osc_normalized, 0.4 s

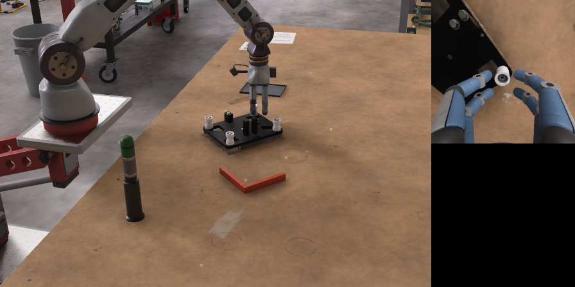R 782 320 53, 0 0 -100, -23 97 -1, 37, tips 19 -26 147, 18 26 147, -18 26 147, -18 -26 147. Base. Camera 1272 -1524 928, -29 84 -46, 95 31 -4

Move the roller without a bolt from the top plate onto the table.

[0.000, 0.000, 0.000, 0.000, 0.000, 0.000, 0.68, 0.000, 0.059, -0.004, 0.000, -0.066, 0.000, 0.000, -0.059, -0.003, 0.000, 0.063, -0.002, 0.000, 0.000, 0.000]
